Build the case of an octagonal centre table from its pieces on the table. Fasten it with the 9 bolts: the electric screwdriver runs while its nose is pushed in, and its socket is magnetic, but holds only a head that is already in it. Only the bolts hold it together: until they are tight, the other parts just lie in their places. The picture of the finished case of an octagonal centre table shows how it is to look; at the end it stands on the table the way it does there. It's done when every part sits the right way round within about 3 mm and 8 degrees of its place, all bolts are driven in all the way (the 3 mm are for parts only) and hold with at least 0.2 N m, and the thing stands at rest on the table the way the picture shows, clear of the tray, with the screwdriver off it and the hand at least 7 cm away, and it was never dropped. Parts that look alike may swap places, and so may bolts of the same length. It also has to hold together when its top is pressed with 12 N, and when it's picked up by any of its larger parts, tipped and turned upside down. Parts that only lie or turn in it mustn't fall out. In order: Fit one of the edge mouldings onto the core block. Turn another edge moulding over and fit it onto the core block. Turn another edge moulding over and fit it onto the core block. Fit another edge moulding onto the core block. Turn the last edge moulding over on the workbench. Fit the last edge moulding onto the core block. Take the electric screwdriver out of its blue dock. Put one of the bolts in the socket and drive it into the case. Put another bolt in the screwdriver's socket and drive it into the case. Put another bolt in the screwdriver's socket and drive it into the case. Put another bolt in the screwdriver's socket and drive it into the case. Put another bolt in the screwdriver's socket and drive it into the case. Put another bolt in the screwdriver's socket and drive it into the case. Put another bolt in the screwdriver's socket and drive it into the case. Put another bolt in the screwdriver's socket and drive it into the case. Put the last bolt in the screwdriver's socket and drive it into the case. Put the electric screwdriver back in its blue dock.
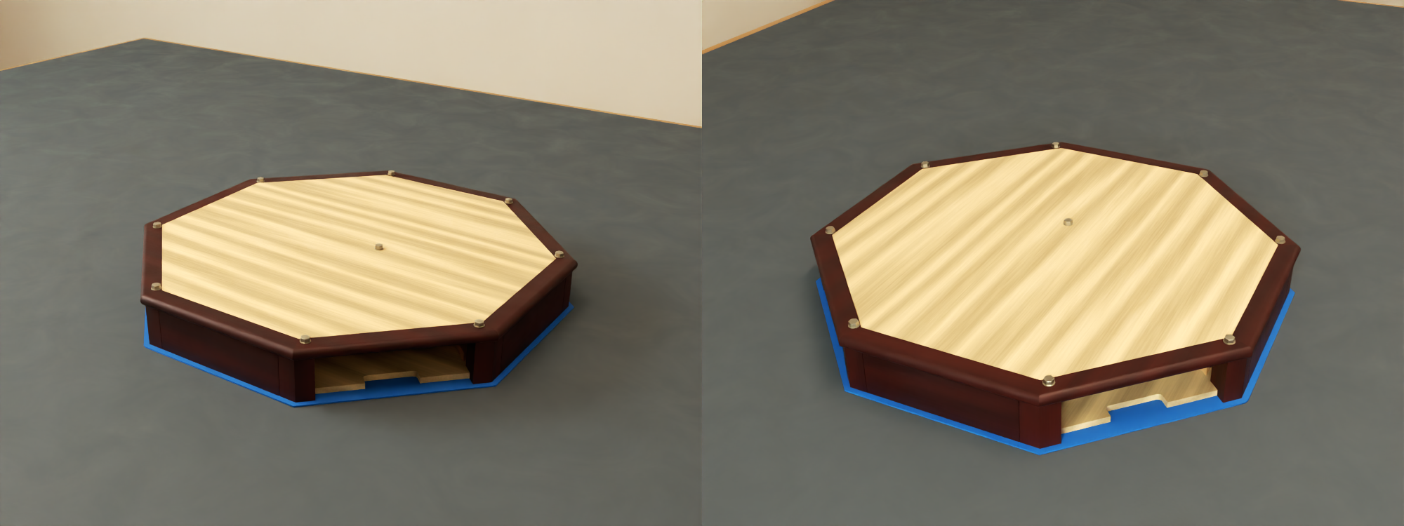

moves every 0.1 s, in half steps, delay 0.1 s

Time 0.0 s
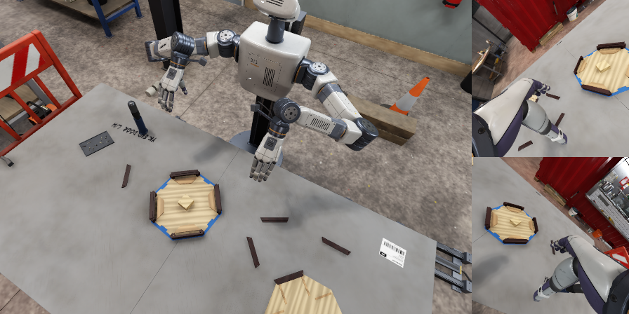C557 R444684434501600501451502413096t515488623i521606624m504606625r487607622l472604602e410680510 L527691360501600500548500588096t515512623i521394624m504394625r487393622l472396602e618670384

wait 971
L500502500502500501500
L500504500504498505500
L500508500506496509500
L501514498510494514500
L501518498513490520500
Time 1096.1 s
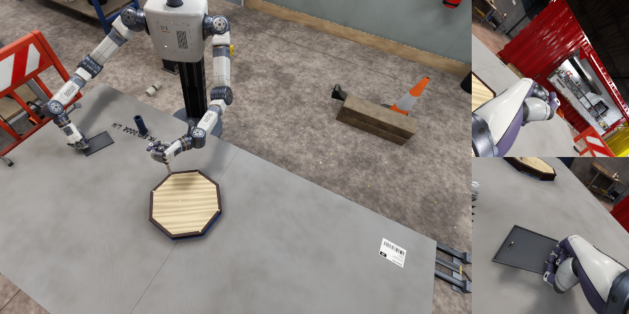C557 R317764431518598512547502412000t518539606i519553608m507543575r490540566l479539559e312717524 L415704383400494502501515599000t536437602i520465571m505466571r491471566l479472566e489724484

Rt500500499i500499499
Rt500502498i500497497m500500498r500500499l500500499 L500502500
Rt500503498i501495497m500500497r500500497l501500497 L498502499
Rm500500497
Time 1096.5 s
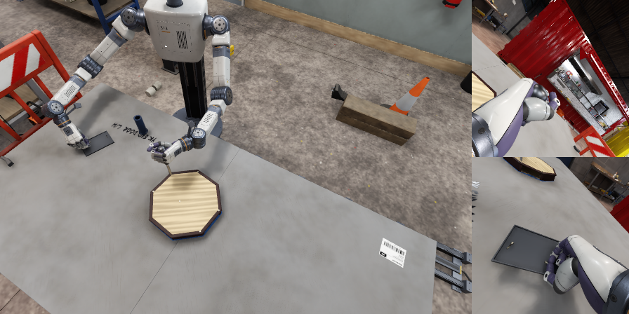C557 R317764431518598512547502412000t518539606i519552608m507543573r490540565l479539559e312717524 L415705383400494502501514599000t536437602i520465571m505466571r491471566l479472566e489724484

R499502502m500500497r500500497l501501497
R499498502m500500497r500500497
R500492500m500500497l500500498 Lr499488489
R500484500m500500497r500500497l500500498
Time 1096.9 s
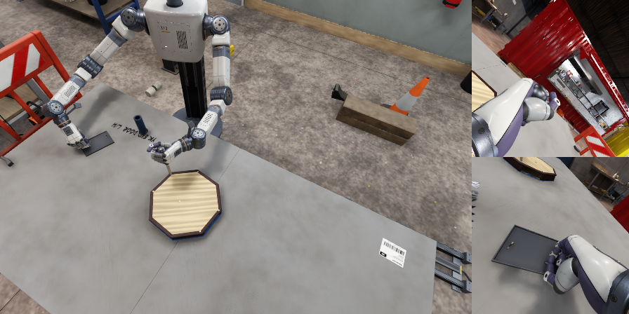C557 R317764431518598512547502412000t518539606i520551608m507543569r490540561l479540555e312717524 L415705383400494502501514599000t536437602i520465571m505466571r491471566l479472566e489724484

R503478499m500500497l500500498 Ll498488480
R502484501m500500497r500501497l500501498
Rm500500497l500501498
Rr500501498 Lm501489485
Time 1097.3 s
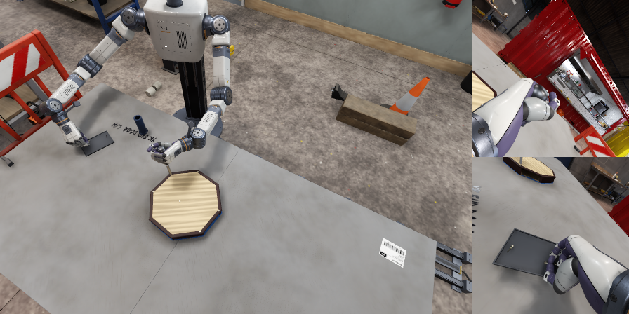C557 R317761431518598512547502412000t518539606i520551608m507543566r490541558l479541553e311716525 L415705383400494502501514599000t536437602i520465571m505466571r491470566l479472566e489724484

R500500500m500501498r500501498l500501499
Rl500501499 Ll499488480
Rt501504498m500501499r500501499 Lm500489485
Rm500501499r500502499
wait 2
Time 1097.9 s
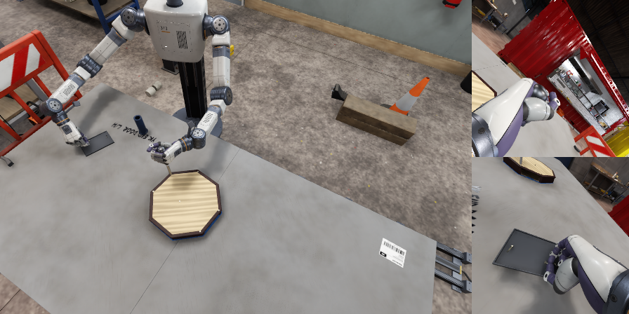C557 R317761430518598512547502412000t518539606i520551608m507545563r490542556l478542551e311716525 L415705383400494502501514599000t536437602i520465571m506466571r491471566l479472566e489724484

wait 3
Lm499489485l500487480
Li501492484
hold
hold
Ll499488480
hold
hold
Lm500489485
Ri500497498
hold
Li502492484
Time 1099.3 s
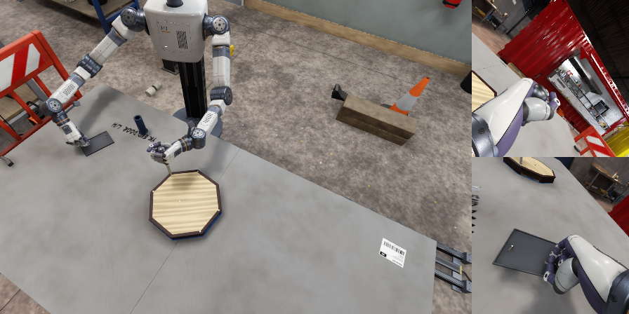C557 R317761430518598512547502412000t518539606i520551608m507545562r490543556l478542551e311716525 L415705383400494502501514599000t536437602i519465571m505466571r491470566l479472566e489724484

Ll499488480
Lr498488490
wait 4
Ll498488481
hold
hold
hold
Lr499488489
R507490500501500496500 L499502502
R517474497503500492500 L499504502l499488480e506500502
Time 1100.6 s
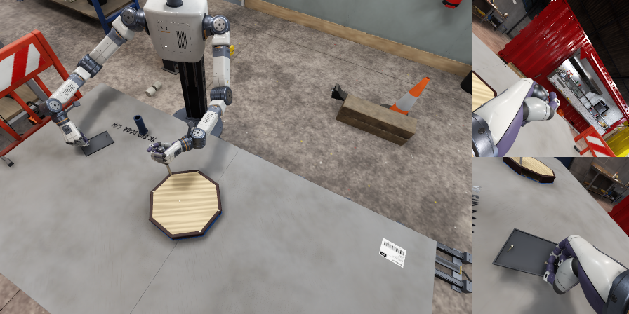C557 R317761430518598512547502412000t518539606i519552608m507545562r490543556l478542551e311716525 L415705383400494502501514599000t536437602i520465571m505466571r491470567l478472566e489724484

R534458491505502482500 L501508503
R552450486509506472500 L502512501
R564450482513506466500
R567452482514506464500 L501512498r498488489l499487480
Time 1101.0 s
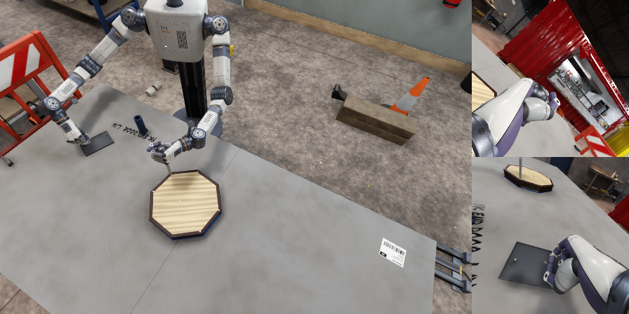C557 R324754429529595515546500411000t518539606i519552608m507545562r490543556l478542551e312715522 L415705384400494502502515599000t536437602i520465571m505466571r491470567l479472566e490724484

R573458481512506463500
R576466483512508463500e520508480
R580470483512508463500
R580470481512508463500
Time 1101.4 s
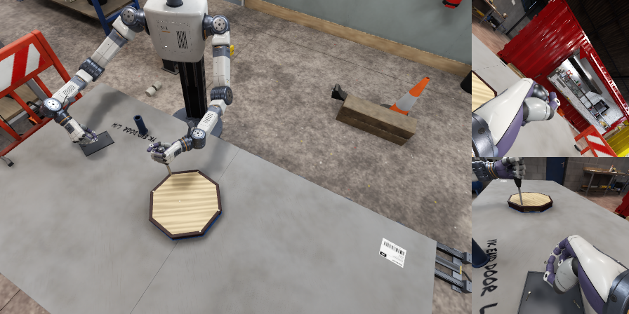C557 R339745426552583521542497409000t518539606i519552608m507545562r490543556l478542551e317716517 L415706384400495502502515599000t536437602i520465571m505466571r491470566l479472566e489724484

R581472479512506463500
R581474479512506463500 L501512498
R583474480512506463500 Li501492485
R583476480514508464500t501505497
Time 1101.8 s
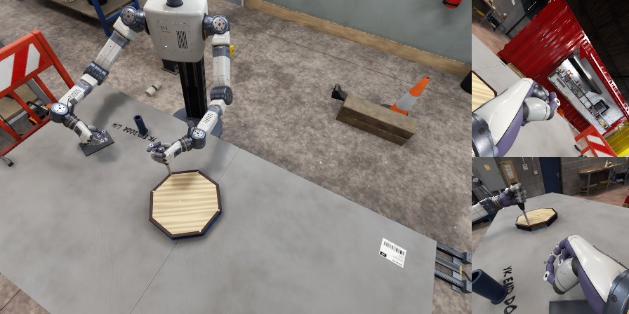C557 R355739422572565524536495407000t518539606i519552608m507545562r490543556l478542551e323720513 L415706384400495502502515599000t536437602i520465571m505466571r491470566l479472566e489724484

R584476481511508464500
R584476481511508464500
R584478481511506464500 L504512498
R580480481512506463500
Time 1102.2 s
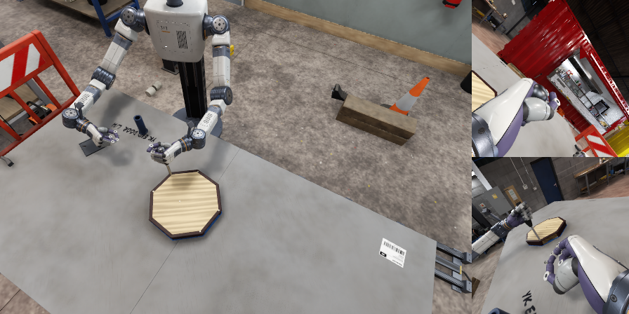C557 R373733419586544525530495405000t518539606i519552608m507545562r490543556l478542551e331725511 L415706384400495502502515599000t536437602i519465571m505466571r491470566l479472566e489724484

R583480480512506463500
R584478481514508464500 L501512498
R587474480514508464500e553524496
R589476482512508463500 L501512498i502492485r499488489
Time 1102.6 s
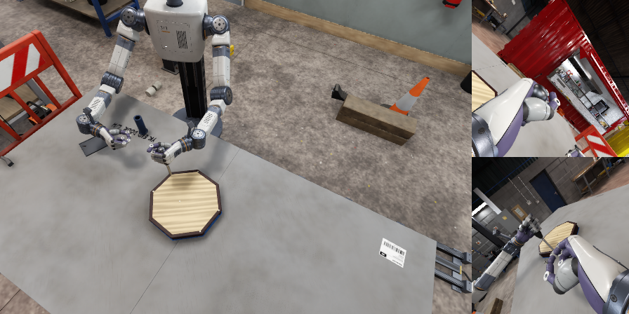C557 R389728415595519524525496403000t518539606i519552608m507545562r490543556l478542551e342730509 L415706384400495502502515599000t536437602i519464571m505466571r491470566l479472566e489724484

R589476482511508464500
R586476482511508464500
R570478484510506471500 L503512499
R555486488508504477500
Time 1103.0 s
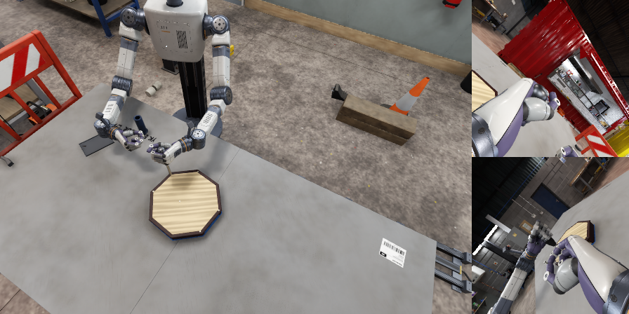C557 R407722412598493519519499402000t518539606i519552608m507545562r490543556l478542551e354735508 L415707383400495502502515599000t536437602i520464571m505466571r491470566l479472566e489724484

R532492492505504484500 L501514498
hold
R502500497
Lr498488489
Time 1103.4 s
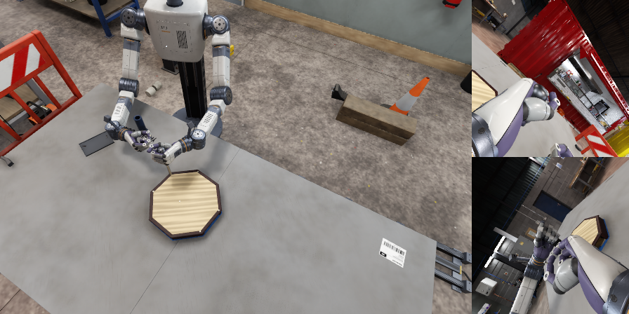C557 R414719410597481517517500401000t518539606i519552608m507545562r490543556l478542551e361737508 L415707384400495502502515599000t536437602i520464571m505466571r491470566l479472566e489724484

hold
hold
R500500500
hold
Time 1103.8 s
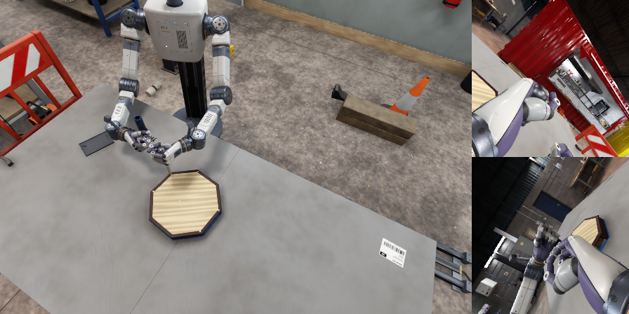C557 R414719410597481516517500401000t518539606i519552608m507545562r490543556l478542551e361736508 L415707384400495502502515599000t536437602i520464571m505466571r491470566l479472566e489724484

hold
hold
hold
hold
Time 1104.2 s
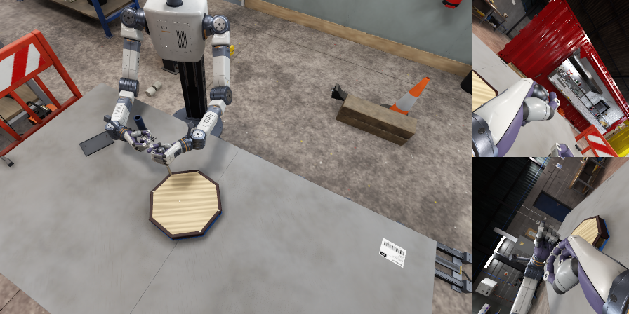C557 R414719410597481516517500401000t518539606i519552608m507545562r490543556l478542551e361737508 L415707383400495502502515599000t536437602i520464571m505466571r491470566l479472566e489724484

hold
Li501492484
hold
hold
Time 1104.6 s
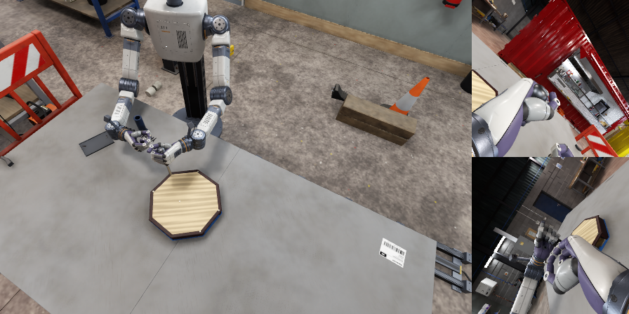C557 R414719410597481516517500401000t518539606i519552608m507545562r490543556l478542551e361737508 L415707383400495502502515599000t536437602i520464571m505466571r491470566l479472566e489724484

hold
hold
hold
hold
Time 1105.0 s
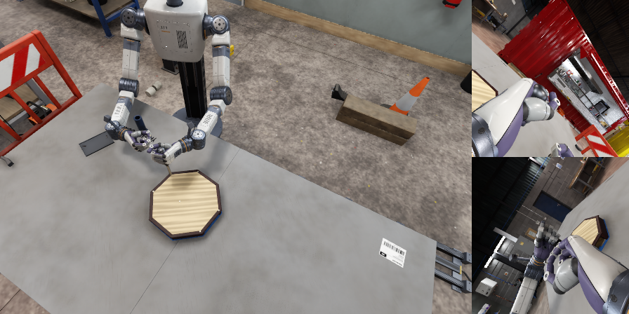C557 R414719410597481516517500401000t518539606i519552608m507545562r490543556l478542551e361737508 L415707383400495502502515599000t536437602i520464571m505466571r491470566l479472566e489724484

hold
hold
hold
hold
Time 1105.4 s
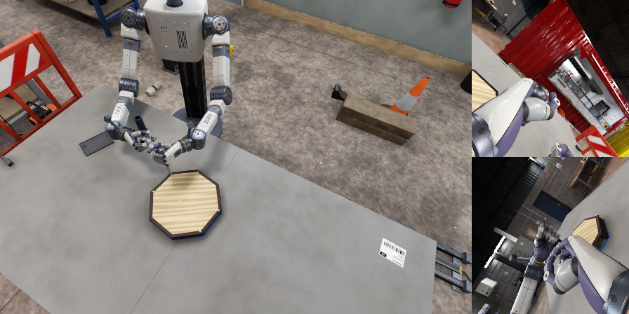C557 R414719410597481516517500401000t518539606i519552608m507545562r490543556l478542551e361737508 L415707383400495502501515599000t536437602i520464571m505466571r491470567l479472566e489724485

hold
hold
hold
hold
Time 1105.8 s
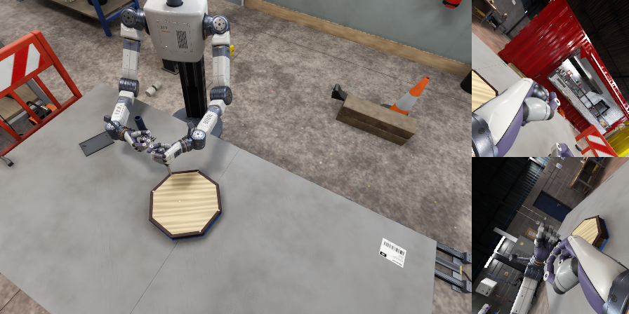C557 R414719410597481516517500401000t518539606i519552608m507545562r490543556l478542551e361737508 L415707383400495502501515599000t536437602i520464571m505466571r491470567l479472566e489724484

hold
hold
Li502492484r499488489
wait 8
Lr498488489
hold
Ri500497499
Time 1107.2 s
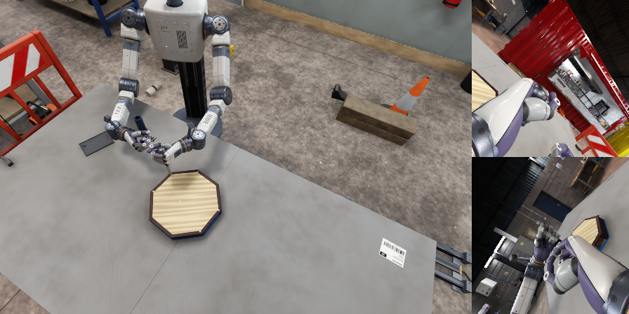C557 R414719410597481516517500401000t518539606i519552608m507545562r490543556l478542551e361737508 L415707383400495502502515599000t536437602i520464571m505466571r491470566l479472566e489724484

hold
hold
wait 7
Rt500505497
hold
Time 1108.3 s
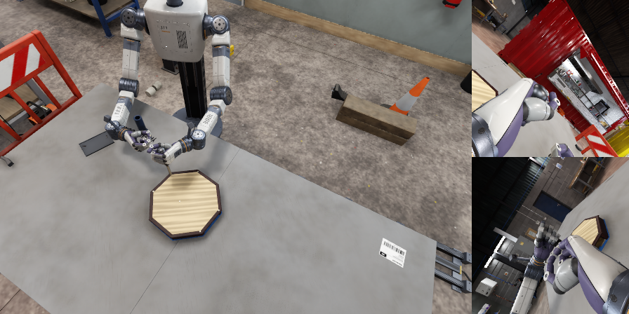C557 R414719410597481516517500401000t518539606i519552608m507545562r490543556l478542551e361737508 L415707383400495502502515599000t536437602i520464571m505466571r491470566l479472566e489724484

Li501492484
hold
hold
hold
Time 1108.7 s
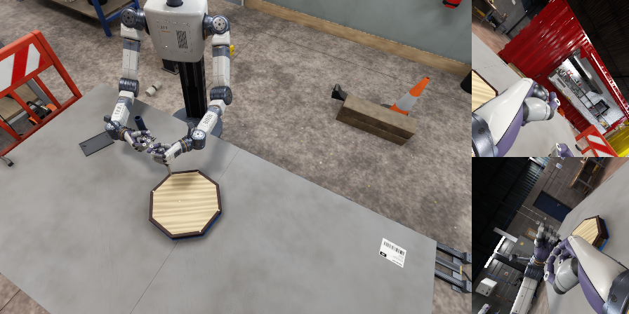C557 R414719410597481516517500401000t518539606i519552608m507545562r490543556l478542551e361737508 L415707383400495502502515599000t536437602i520464571m505466571r491470566l479472566e489724484

hold
hold
Rt501506497i501496498
hold
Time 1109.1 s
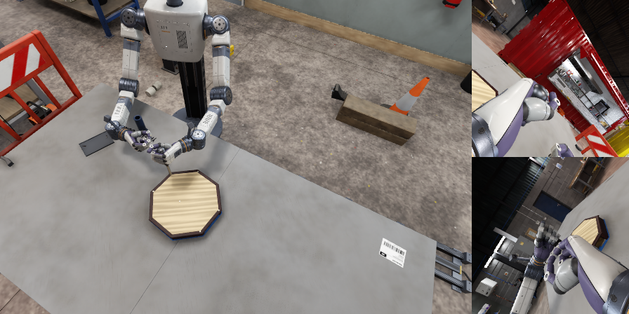C557 R414719410597481516517500401000t517539606i519552608m507545562r490543556l478542551e361737508 L415707383400495502502515599000t536437602i520464571m505466571r491470566l479472566e489724484

hold
Rt501505497
hold
hold
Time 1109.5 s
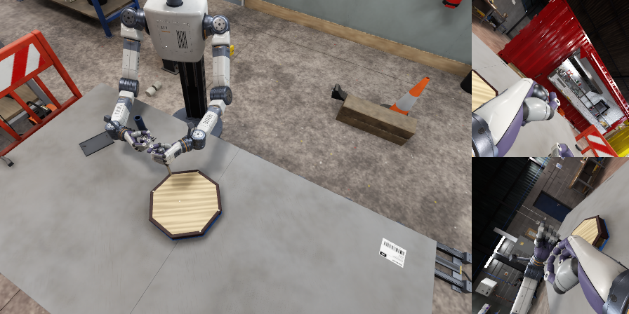C557 R414719410597481516517500401000t517540606i519552609m507545562r490543556l478542551e361737508 L415707383400495502502515599000t536437602i520464571m505466571r491470566l479472566e489724484

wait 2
Lr499488489
hold
L501496498
L501476498
L502446501502504501500i502492484
L498412506500508500500
L497398512501514498500e529456471
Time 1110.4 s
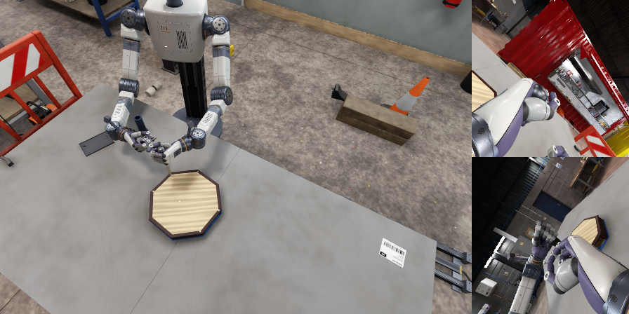C557 R414719409597481516517501401000t517540606i519552609m507545562r490543556l478542551e361737508 L415703383400494503502514599000t536437602i520464571m505466571r491470566l479472566e490723484

L494396513501516498500
L495396508500518500500e517442466
L490392508498518499500r498488489l499488481
L489394517498518499500
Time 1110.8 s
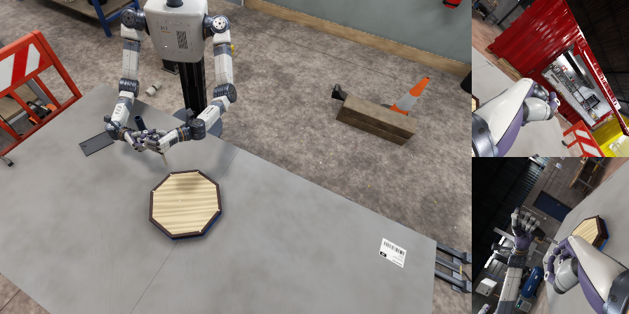C557 R414719410597481516517501401000t517540606i519552609m507545562r490543556l478542551e361737508 L414683386401494513512514598000t536437602i520464571m505466571r491470566l479472566e494714478

L484398528499518497500
L476414544501518498500
L466426559500520500500e510472492
L459446574498520499500
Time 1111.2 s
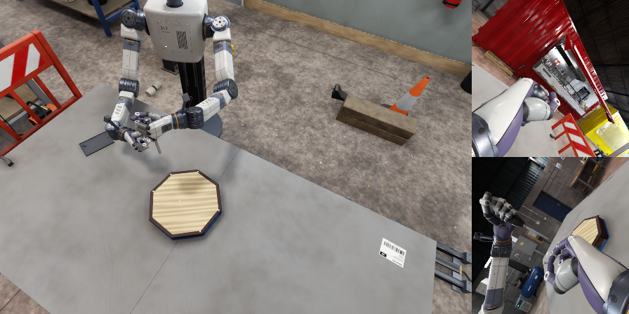C557 R414719410597481516517500401000t517540606i519552609m507545562r490543556l478542551e361737508 L411663391403494525524513596000t536437602i520464571m505466571r491470566l479472566e495704473

L457456580498518499500
L457466580498516499500
L461468575500516500500
L469474561501514498500
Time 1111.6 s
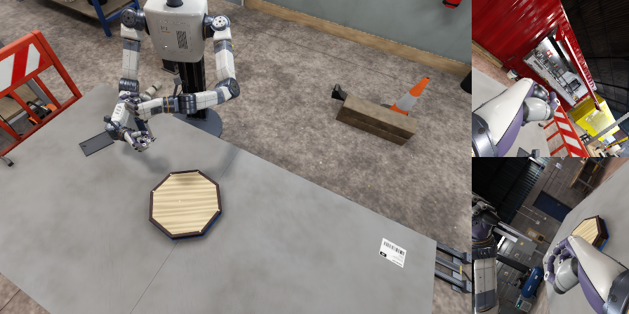C557 R414719410597481516517500401000t517540606i519552609m507545562r490543556l478542551e361737508 L403654407407494537536514592000t536437602i520464571m505466571r491470566l479472566e497703473

L478480545501510498500
L487488527498506499500
hold
Lr499488489
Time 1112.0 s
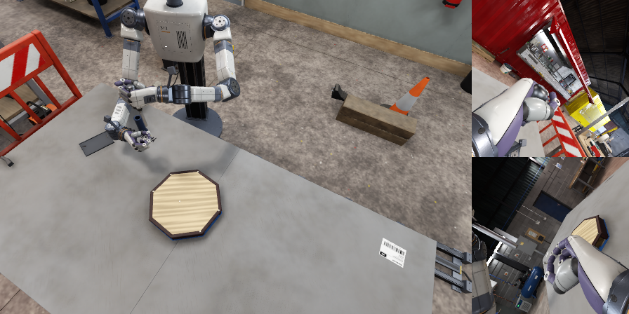C557 R414719410597481516517500401000t517540606i519552609m507545562r490543556l478542551e361737508 L398650417410493543542513590000t536437602i520464571m505466571r491470566l479472566e497703473

L500498500
hold
Rt502505497
hold
hold
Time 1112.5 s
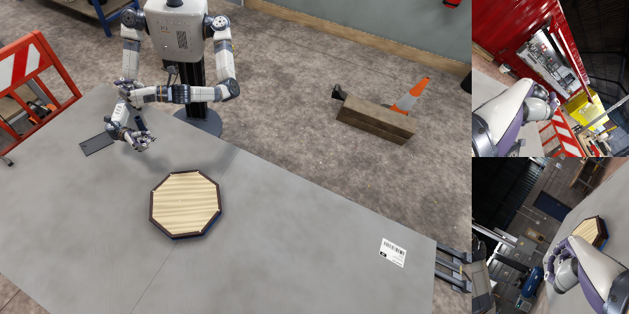C557 R414719410597481516517500401000t518540606i519552609m507545562r490543556l478542551e361737508 L398650417410493544543514589000t536437602i520464571m505466571r491470566l479472566e497703473

hold
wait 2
Li501492484
Ri501495497
hold
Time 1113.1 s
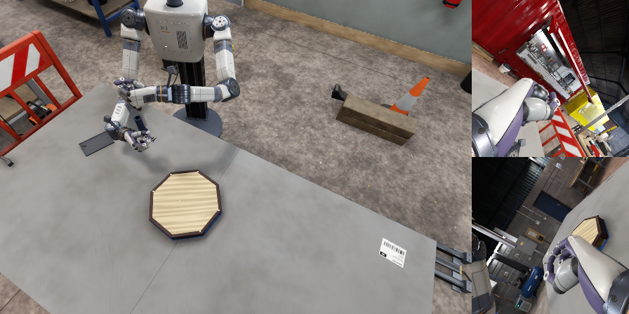C557 R414719410597481516517500401000t518540606i519552609m507545562r490543556l478542551e361737508 L398650417410493544543514589000t536437602i520464571m505466571r491470566l479472566e497703473

hold
Rt500504498 Lr498488489
hold
hold
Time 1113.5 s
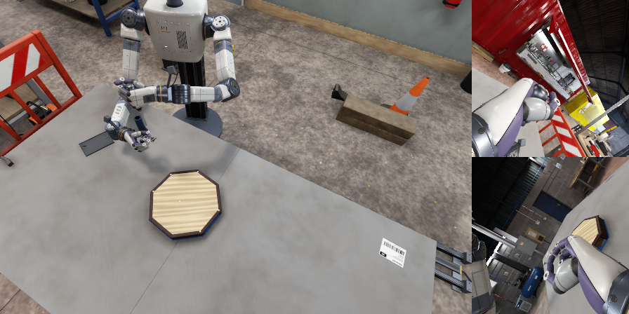C557 R414719410597481516517500401000t518540606i520552609m507545562r490543556l478542551e361737508 L398650417410493544543514589000t536437602i519464571m505466571r491470566l479472566e497703473

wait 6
Rt501504498
Li502492484
hold
hold
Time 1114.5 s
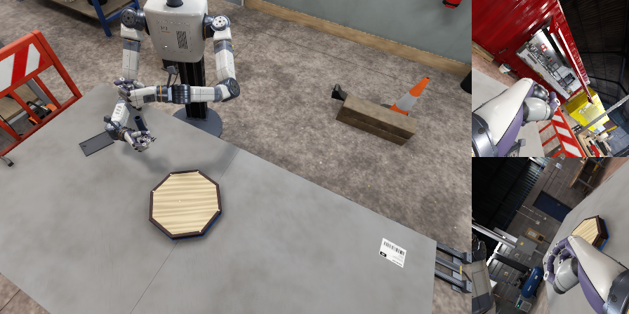C557 R414719410597481516517500401000t518540606i520552609m507545562r490543556l478542551e361737508 L398650417410493544543514589000t536437602i520464571m505466571r491470566l479472566e497703473

hold
Lr499488489
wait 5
Ri500495496
hold
Lm501489484
Ri501495497
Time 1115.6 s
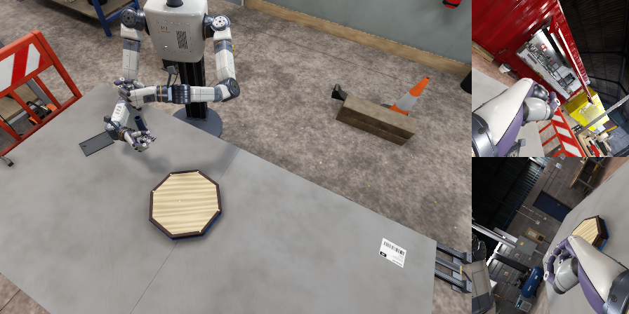C557 R414719410597481516517500401000t518539606i519551608m507545562r490543556l478542551e361737508 L398650417410493544543514589000t536437602i520464571m505466571r491470566l479472566e497703473

Ri501496498
Ll498488480
Lm500489485
hold
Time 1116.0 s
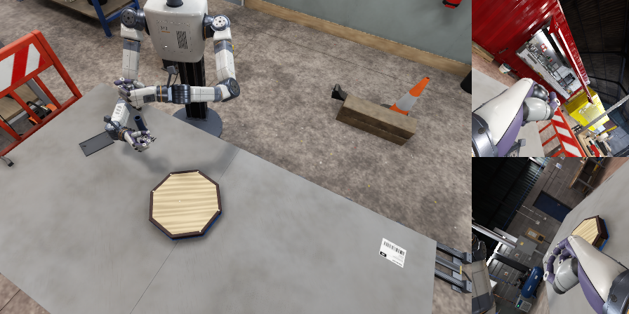C557 R414719410597481516517500401000t519539606i520551608m507545562r490543556l478542551e361737508 L398650417410493544543514589000t536437602i520464571m506466571r491471566l479472566e497703473

hold
Rt501505497 Ll499488480
Lm499489485
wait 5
Lr498488490
hold
Lm500489485
Ll500487480
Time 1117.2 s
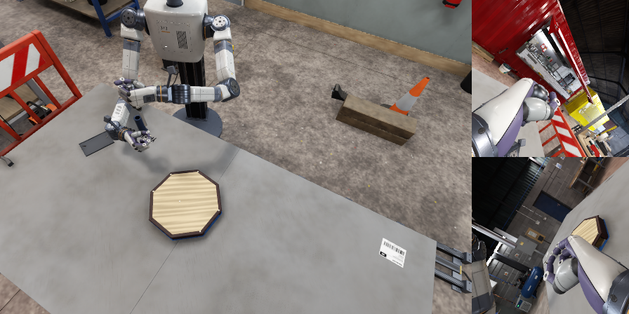C557 R414719410597481516517500401000t519539606i520551608m507545562r490543556l478542551e361737508 L398650417410493544543514589000t536437602i520464571m505466571r491470567l479472566e497703473

hold
hold
hold
Rt500505497 Li501492484
hold
Ll499488480
hold
Lr499488489
hold
Ll499488481
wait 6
Ll498488481
hold
Lm500489486
Lr498488489
R500500500500494500500 L501506503
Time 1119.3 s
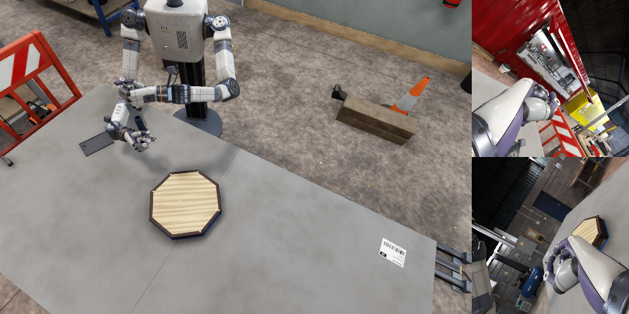C557 R414719410597481516517500401000t518539606i520551608m507545562r490543556l478542551e361737508 L398650417410493544543514589000t536437602i519464571m505466571r491470566l478472566e497703473

R501500498501484498500 L502524504498504499500l499488481
R501500498501480496500 L501546506498510499500i502492484
R501500498501486496500 L501564506499512497500e492530512
L501566506499512497500
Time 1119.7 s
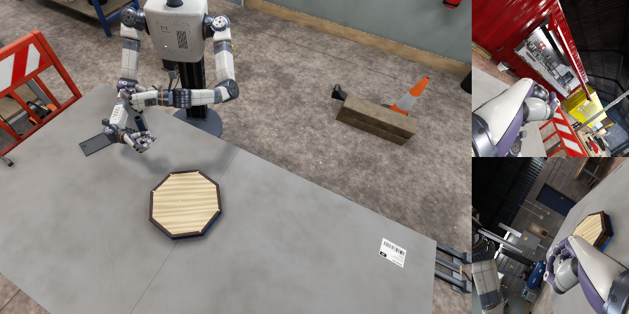C557 R414719410594479525526500403000t518539606i520551608m507545562r490543556l478542551e361733505 L398656418412493548546514588000t536437602i520464571m506466571r491470566l479472566e496706474

L501552506498510499500
Rt500506497 L499534504498508499500
hold
R502498501 Ll500487481
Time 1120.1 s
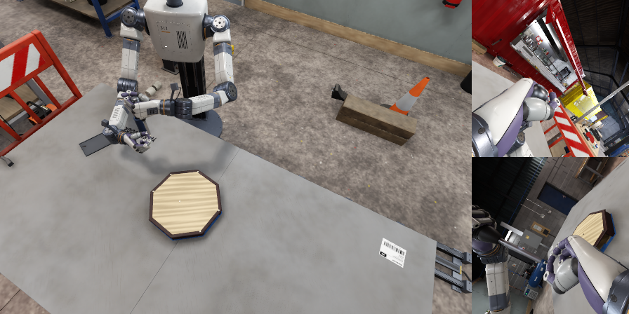C557 R414719410594478526527500404000t518539606i520551608m507545562r490543556l478542551e361733503 L398666419415494553552514585000t536437602i520464571m506466571r491470566l479472566e494711476

R502498501
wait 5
Ll499488480
Lm500489485
Lr499488489l498488481
hold
hold
Ri500496498
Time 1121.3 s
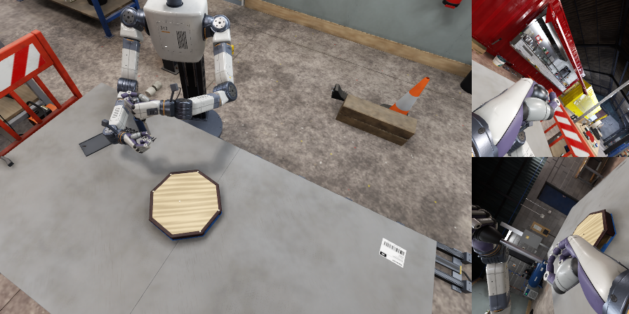C557 R414719410594478526527500404000t518539606i520551608m507545562r490543556l478542551e361733504 L398666419415494553552514584000t536437602i520464571m506466571r491470566l479472566e494711476

hold
hold
hold
hold
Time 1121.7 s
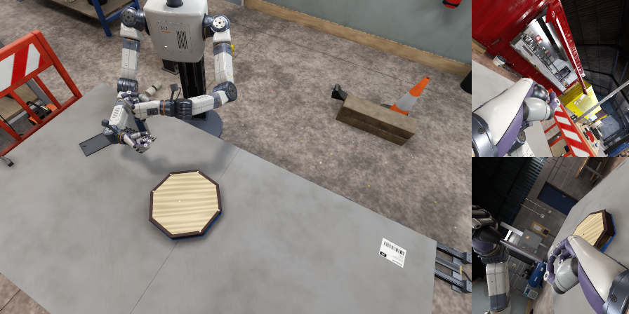C557 R414719410594478526527500404000t518539606i519552608m507545562r490543556l478542551e361733504 L398666419415494553552514584000t536437602i520464571m506466571r491470566l479472566e494711476

hold
hold
hold
Ll499487481
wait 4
Lm499489485
hold
hold
hold
Lm500489485
Li501492484r498488490
hold
hold
Rt501506496
hold
Lr499488489
Rt501505496 Ll499488480
